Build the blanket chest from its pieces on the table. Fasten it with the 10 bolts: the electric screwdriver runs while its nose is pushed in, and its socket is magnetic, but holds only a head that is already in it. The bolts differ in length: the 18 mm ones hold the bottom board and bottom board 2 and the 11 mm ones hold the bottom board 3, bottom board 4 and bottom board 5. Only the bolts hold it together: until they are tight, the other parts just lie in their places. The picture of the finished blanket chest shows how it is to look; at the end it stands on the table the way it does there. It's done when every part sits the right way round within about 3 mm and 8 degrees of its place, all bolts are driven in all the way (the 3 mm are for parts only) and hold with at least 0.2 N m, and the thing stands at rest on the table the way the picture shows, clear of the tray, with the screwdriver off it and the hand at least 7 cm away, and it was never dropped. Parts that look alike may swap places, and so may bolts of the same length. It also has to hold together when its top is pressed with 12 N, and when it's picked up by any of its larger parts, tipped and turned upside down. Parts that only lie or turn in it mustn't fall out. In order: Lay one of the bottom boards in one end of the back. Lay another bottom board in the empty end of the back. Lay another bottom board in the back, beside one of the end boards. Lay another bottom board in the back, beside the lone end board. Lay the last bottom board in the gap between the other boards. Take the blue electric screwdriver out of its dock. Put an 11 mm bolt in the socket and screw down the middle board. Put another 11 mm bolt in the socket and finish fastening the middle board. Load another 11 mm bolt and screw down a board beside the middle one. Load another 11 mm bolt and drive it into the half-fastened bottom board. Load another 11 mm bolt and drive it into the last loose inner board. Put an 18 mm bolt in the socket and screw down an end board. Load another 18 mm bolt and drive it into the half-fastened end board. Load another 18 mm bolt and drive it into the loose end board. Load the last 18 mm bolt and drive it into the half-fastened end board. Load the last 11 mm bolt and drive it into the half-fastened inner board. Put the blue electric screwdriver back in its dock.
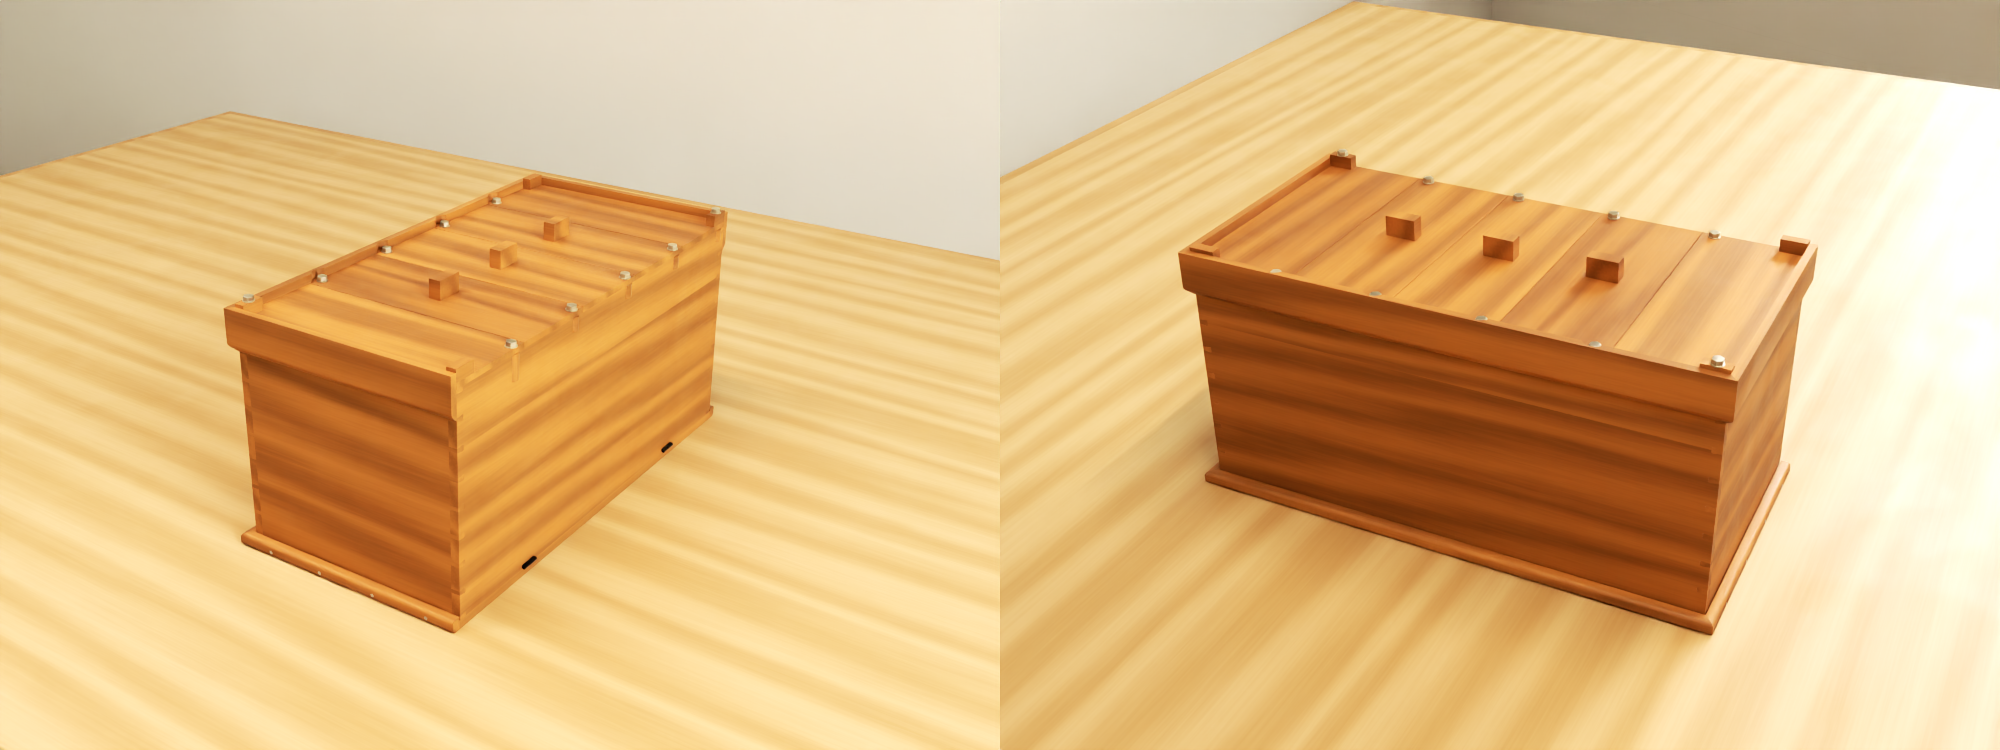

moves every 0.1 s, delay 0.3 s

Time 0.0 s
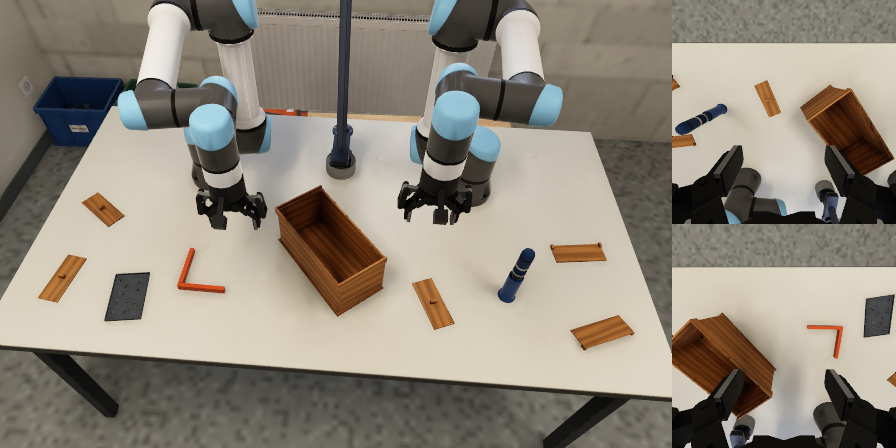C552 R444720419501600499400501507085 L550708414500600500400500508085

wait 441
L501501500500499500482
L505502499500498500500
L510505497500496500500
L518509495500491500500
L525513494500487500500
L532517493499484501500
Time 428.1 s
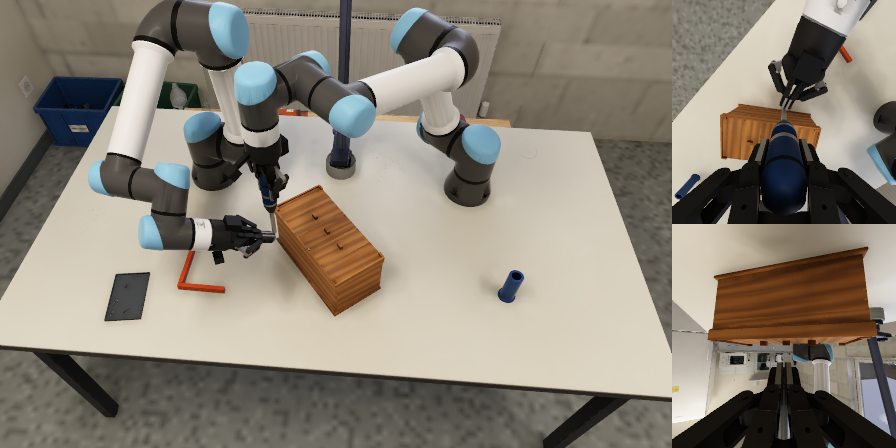C552 R458751435584545531465502594002 L462709437499600499432500574034

hold
hold
hold
hold
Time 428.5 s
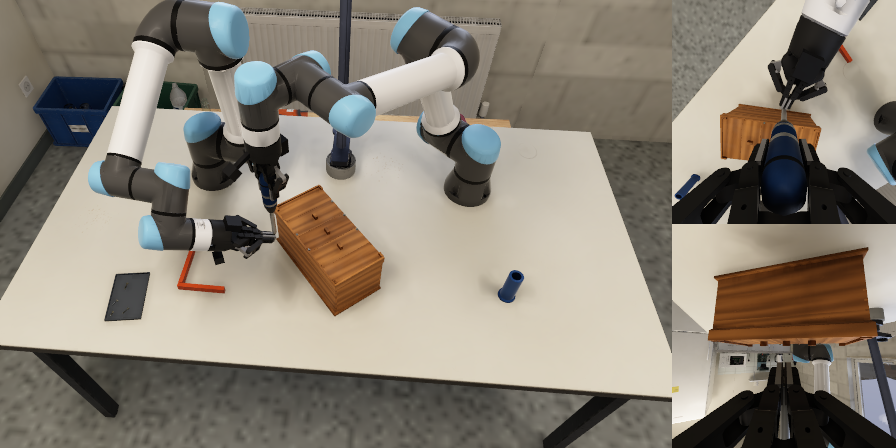C552 R458751435584545531465502594002 L462709437499600499432500574034

L500500500
L500500499
L500500498
hold
L500500498
L500500498
L500500499500499500500
L500499500499496500500
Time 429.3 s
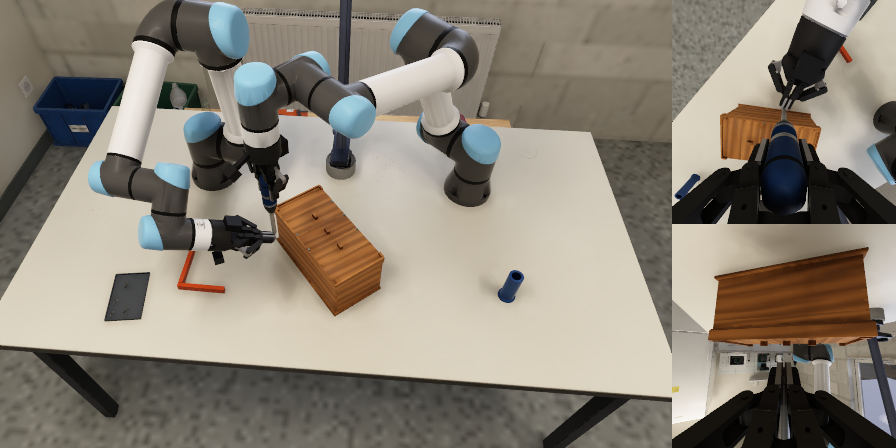C552 R458751435584545531465502594002 L462709436499600499432500574034

L500499501499494500500
L500499500499493500500
L501499500500497500500
L501499500500504500500
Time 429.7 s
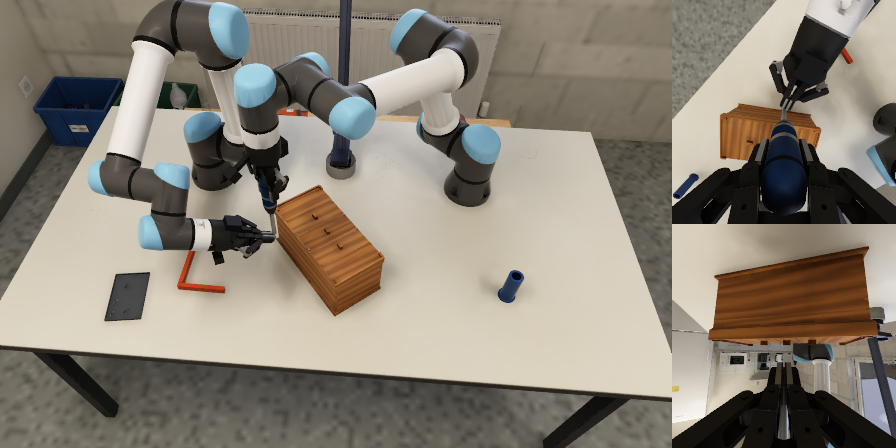C552 R458751435584545531465502594002 L462710436499600499429500571034

L501498500500509500500
L500498500500510499500
L500498500500509499500
L500499501500508499500
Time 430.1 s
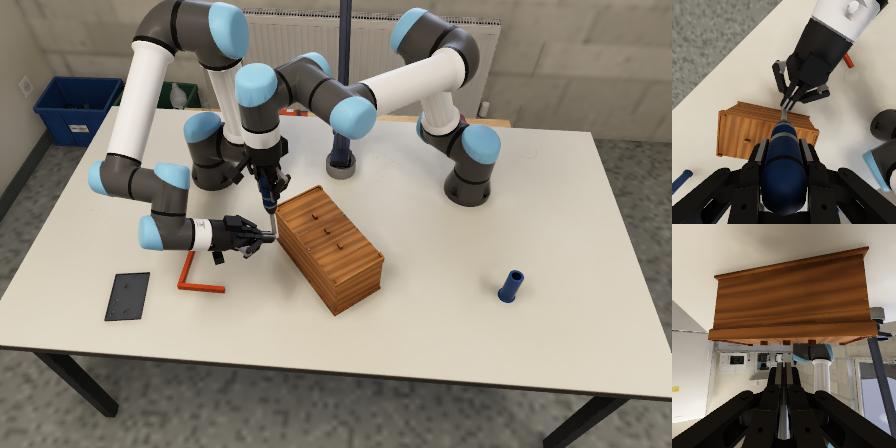C552 R458751435584545531465502594002 L462710436498600499430500571034

L500499501500505500500
L500499500500500500500
L500499500500497500500
L500499500500497500500
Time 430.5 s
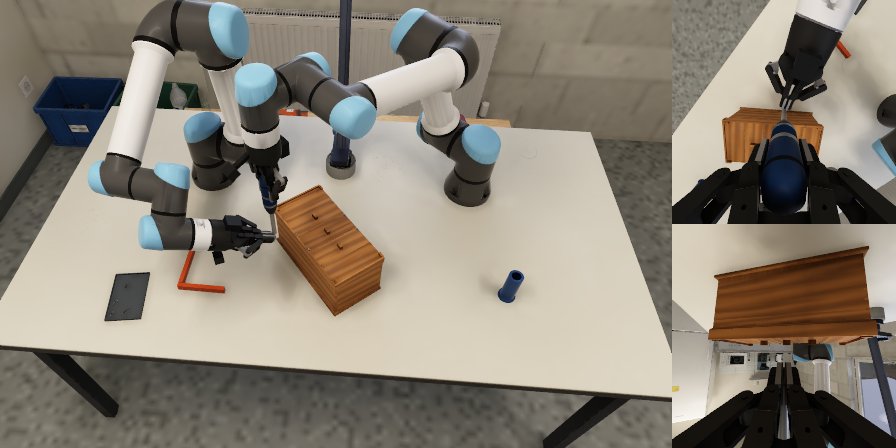C552 R458751435584545531465502594002 L462710436499600499439500579034

L501498501500498500500
hold
L500498500
hold
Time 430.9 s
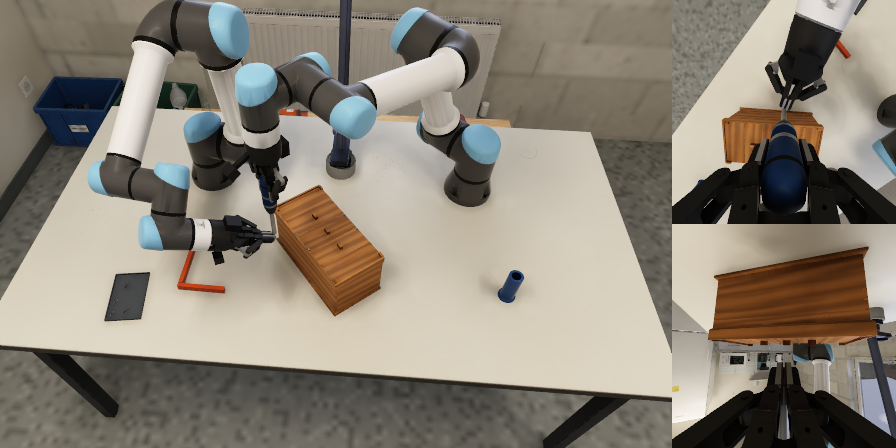C552 R458751435584545531465502594002 L462710436498600499437500578034

hold
hold
hold
hold
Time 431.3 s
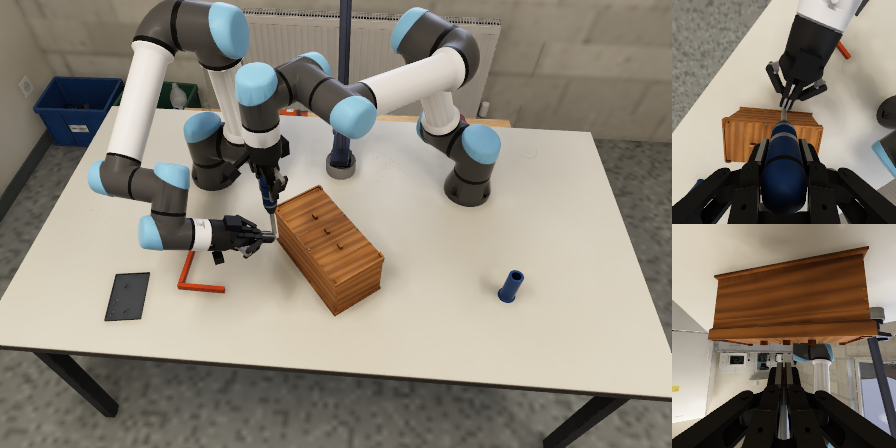C552 R458751435584545531465502594002 L462710436498600499437500577034

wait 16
L500500500
L500501500
hold
hold
hold
R500500500500500500514
hold
R499500500
R495500499500500500488
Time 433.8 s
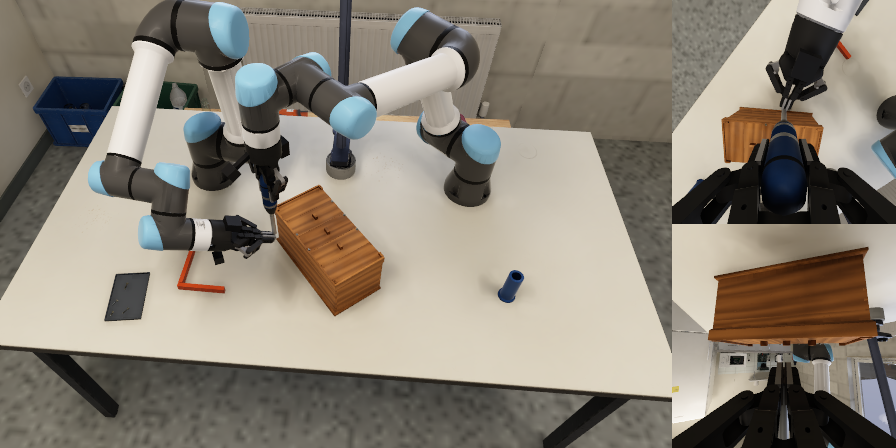C552 R458751435584545531465502594003 L462710436498600499437500577034

R490501497
R480503493500500501500 L500497500
R470506489499499503500 L500495501
R463511488497497507500 L501492503500498500500
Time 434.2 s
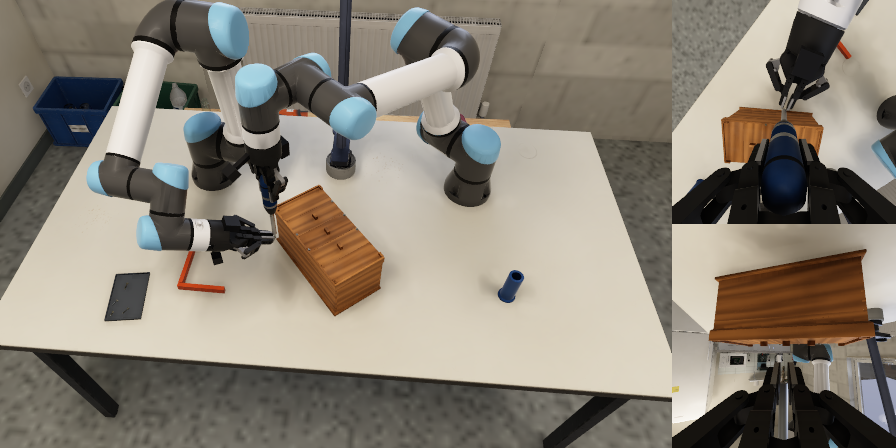C552 R456751434584545531465502594007 L462710436498600499437500577034

R458515489495495512500 L501491506500497500500
R459517491494495515500 L502497511500494500500
R462518492493494517500 L502505517500492500500
R463518491492494517500 L503509523500489500500
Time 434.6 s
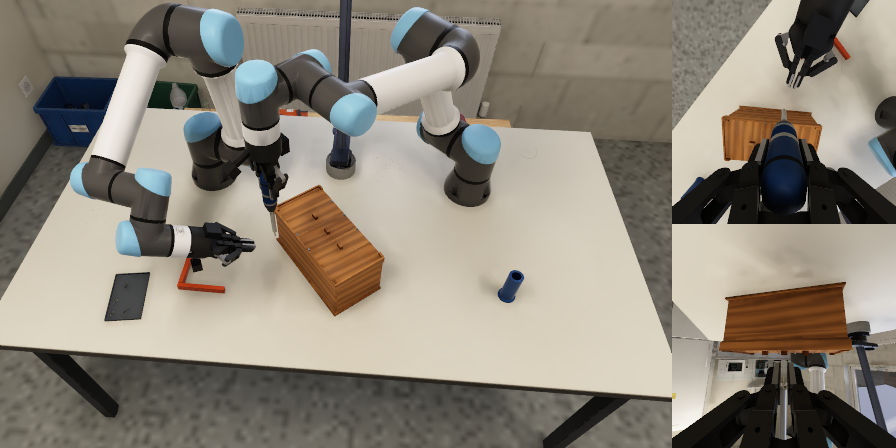C552 R441756429578555531461502592007 L462707438498600499435500576034

R463517490492494517500 L504510526500488500500
R463516492492494517500 L504511527500487500500
R463516493491494517500 L503510525500487500500
R463517492490493517500 L503509522500488500500
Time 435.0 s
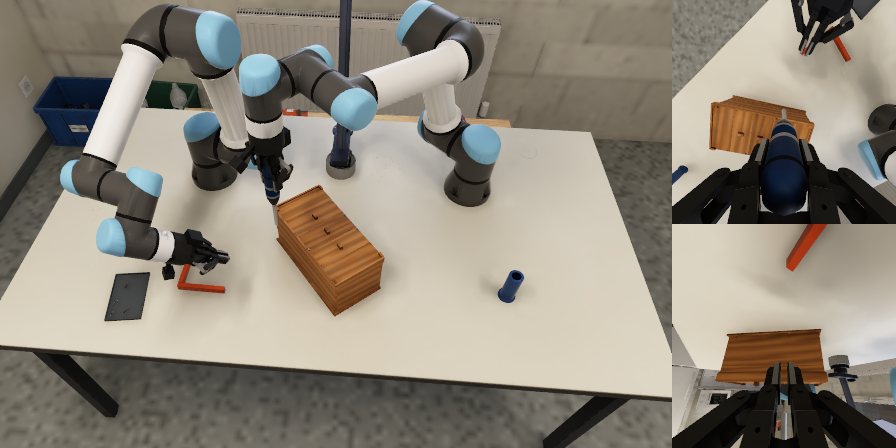C552 R424763425560574530453502588007 L464711447499600499424500565034

R464518492491494516500 L504508518500490500500
R463518491490494516500 L503506514501493500500
R461519491489494516500 L503504511501495500500
R462518491489494516500 L502503507500496500500
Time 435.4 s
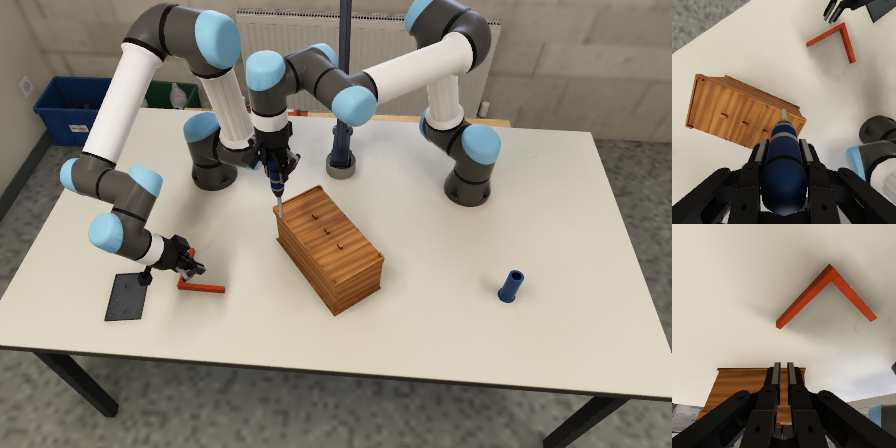C552 R408770422539589524445502584007 L465716456499600498413500550034

R463517492489494516500 L501502503
R463517492488494515500 L500501501
R462517491488494515500
R462517491488494515500
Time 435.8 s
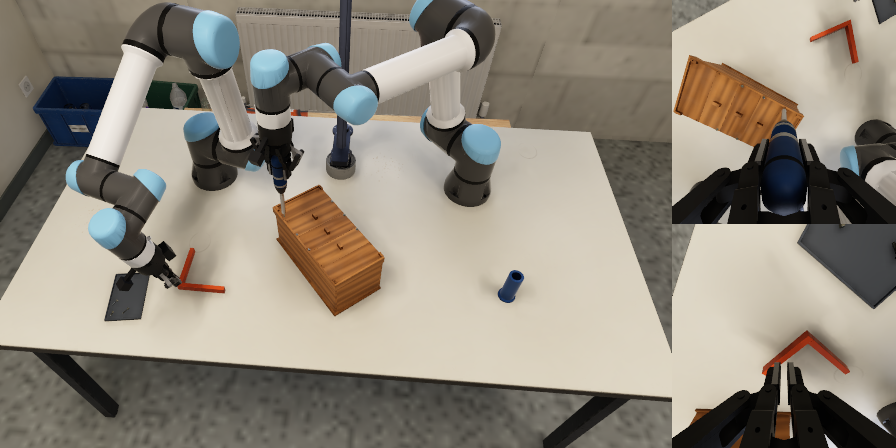C552 R392778418517598512438502578007 L466718460499600498411500545034

R461518491487494515500
R462518492487494514500
R464517491487494513500
R468514492488495512500
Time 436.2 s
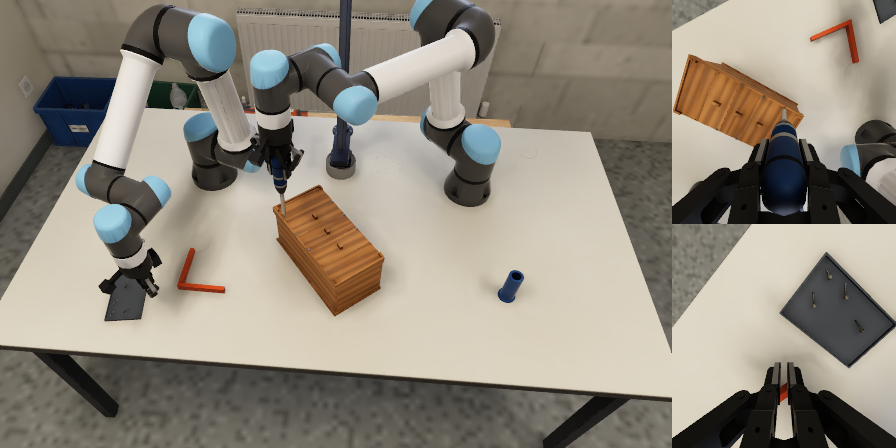C552 R375786414496600494431501572007 L466718460499600499411500545034

R474512494490495510500
R481508495493497507500
R489504497495498505500
R494502498
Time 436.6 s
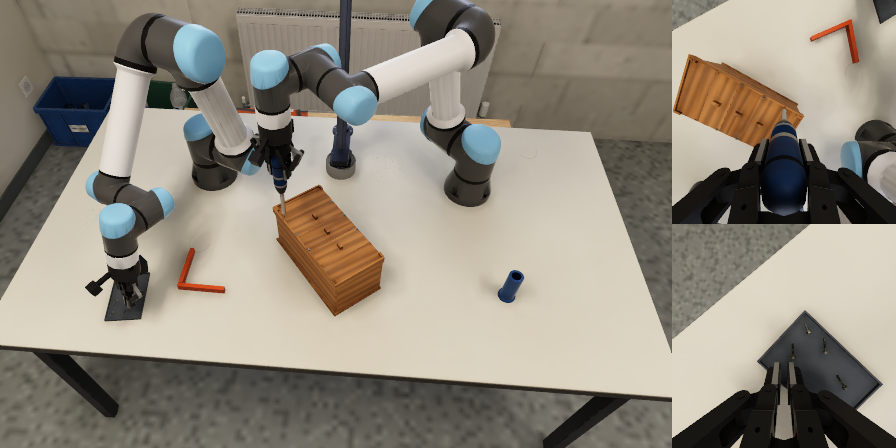C552 R362791410483596479426501567007 L466718460499600499411500545034

hold
R500500500
hold
hold
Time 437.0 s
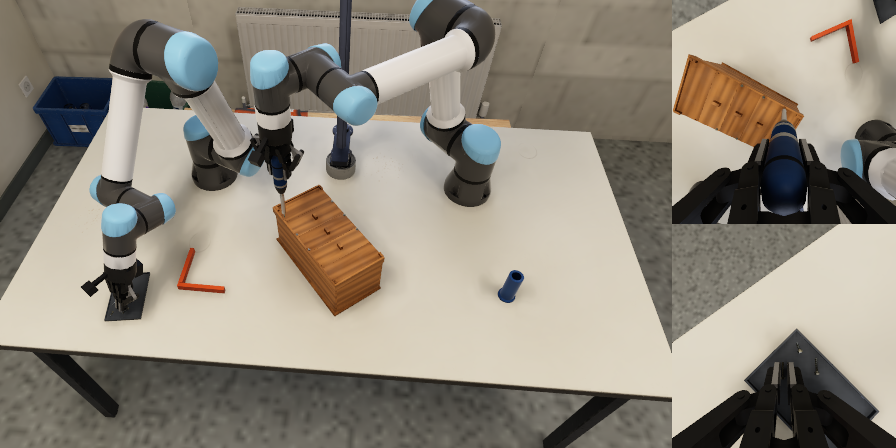C552 R358793409478594473424501565007 L466718460499600499411500545034

hold
hold
hold
hold
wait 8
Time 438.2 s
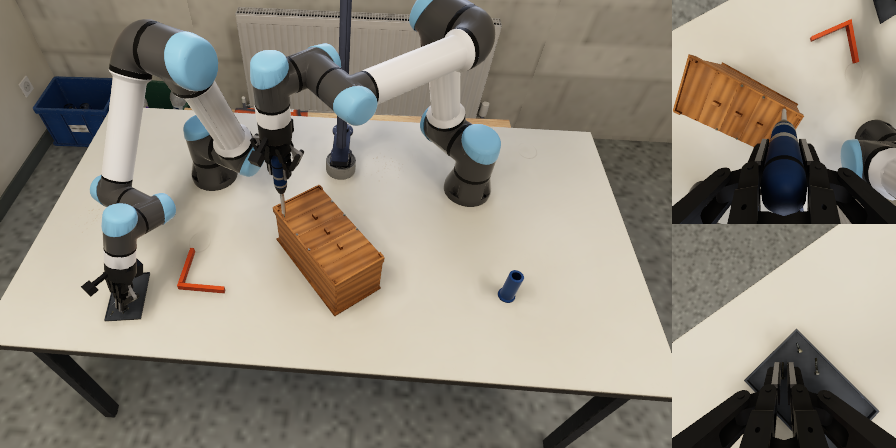C552 R358793409478594473424501565007 L466718460499600499411500545034

hold
hold
hold
hold
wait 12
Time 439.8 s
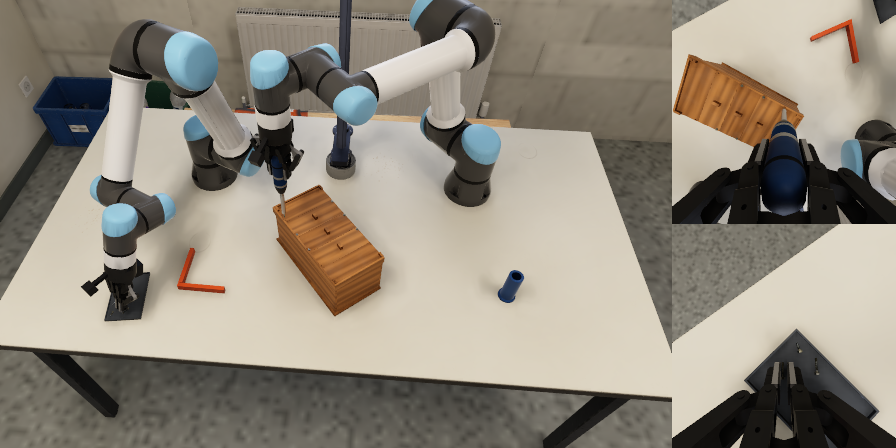C552 R358793409478594473424501565007 L466718460499600499411500545034

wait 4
R500501500 L500501500
R500502499 L501503500
R500503499 L501504501
R500503499500499500500 L500503502
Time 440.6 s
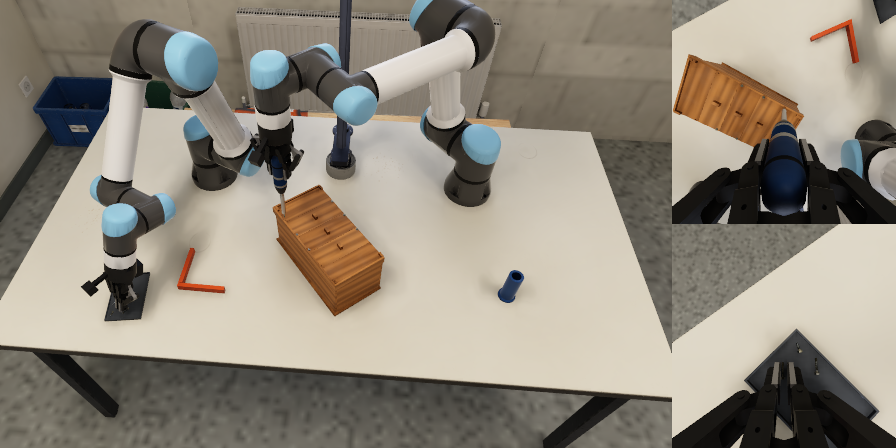C552 R358793409478594473424501565007 L466718460499600499411500545034

R500503499 L500502502
R500502499 L501502501
R500502500 L501502500
L500502500
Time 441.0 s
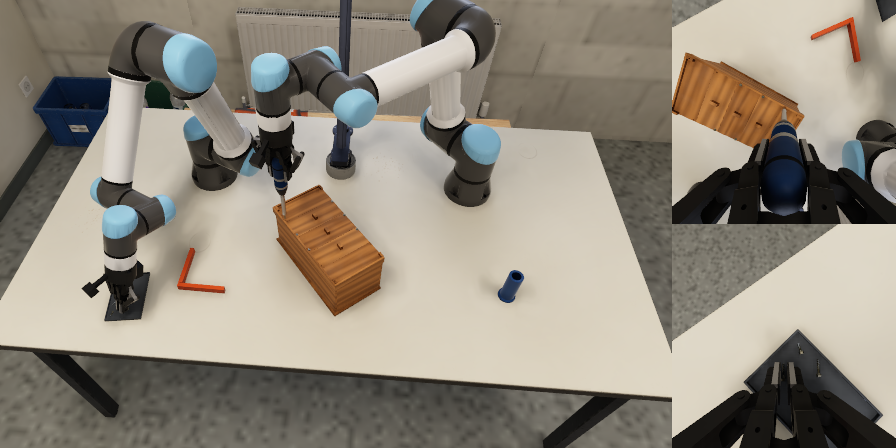C552 R358795409478594473423501564007 L466720460499600499411500545034

R500502500 L500501500
R500503499 L501501500
R500503500
R500502500 L501500500
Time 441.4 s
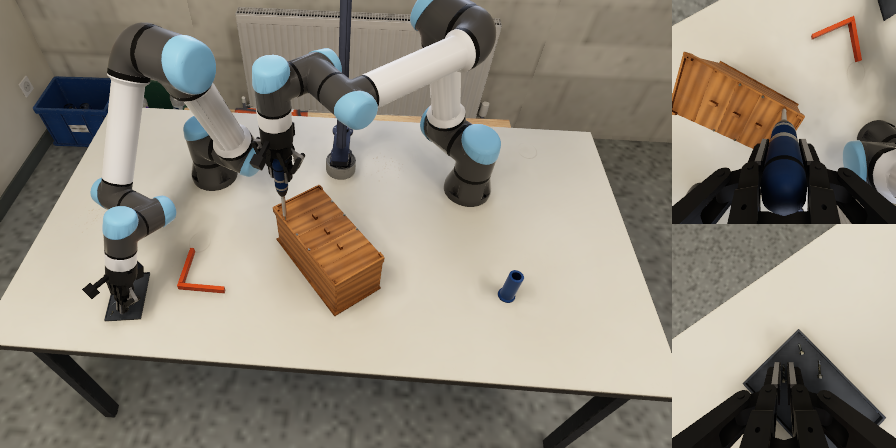C552 R358795409478594473423501564007 L466721460499600499411500545034

R500502500 L500500500
R500502500
R500502500 L499500500
L499500499
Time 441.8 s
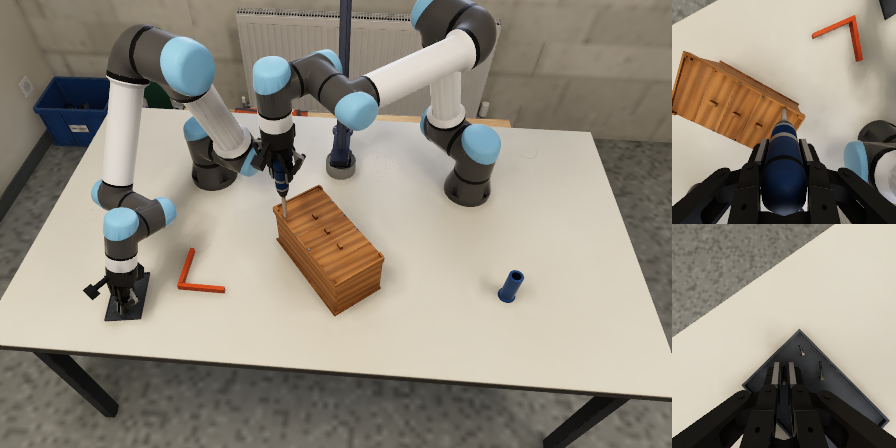C552 R358796408478594473423501564007 L466722460499600499411500545034

R500501500 L500500499
L501500500
L500500501
hold
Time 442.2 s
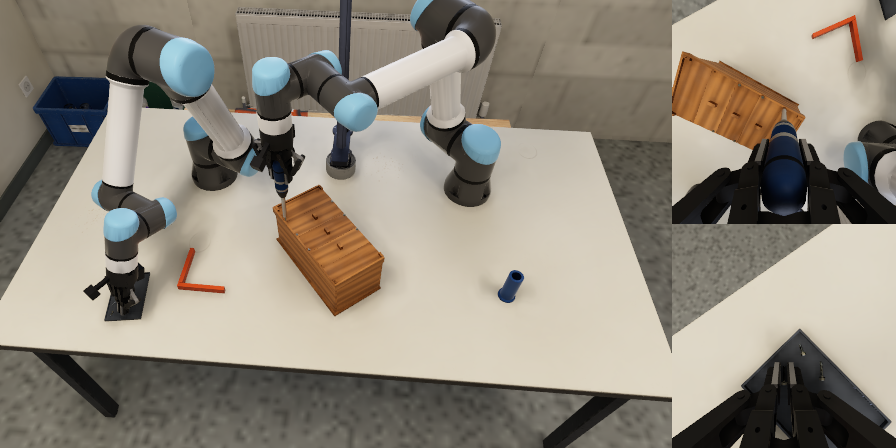C552 R358797409478594473423501564007 L466722460499600499411500545034

L499501501
L499501500
hold
hold
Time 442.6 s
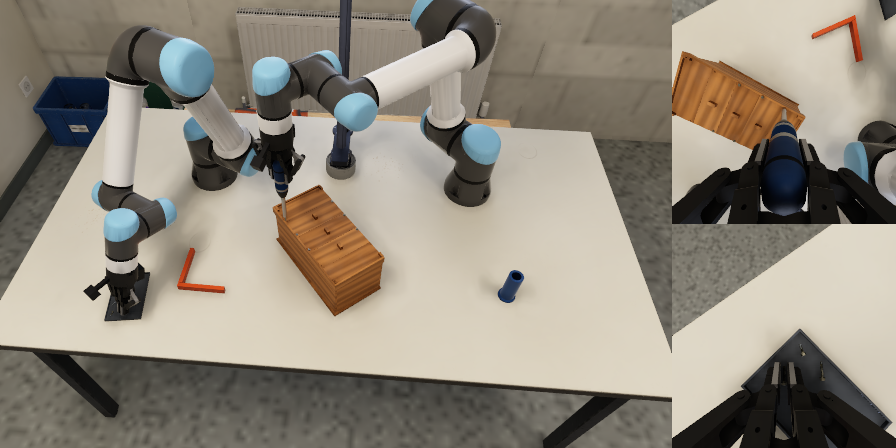C552 R358797409478594473423501564007 L466722460499600498411500545034

L501501500
hold
L500502501
hold
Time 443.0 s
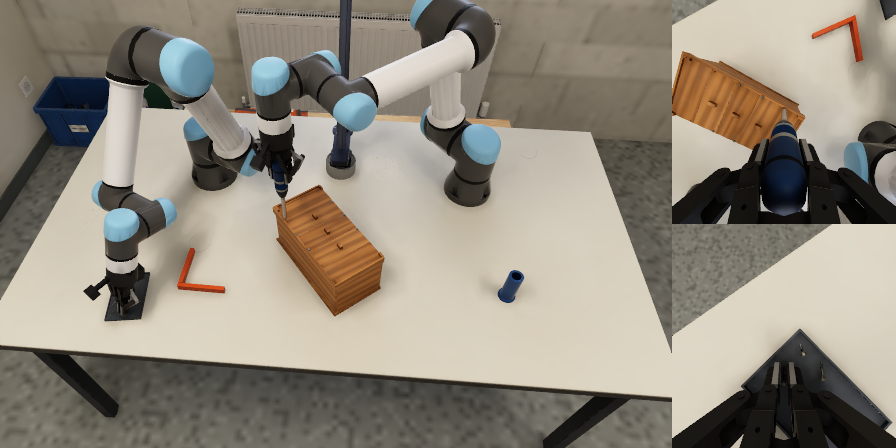C552 R358797409478594473423501564007 L466722460499600498411500545034

hold
L500501500
hold
hold
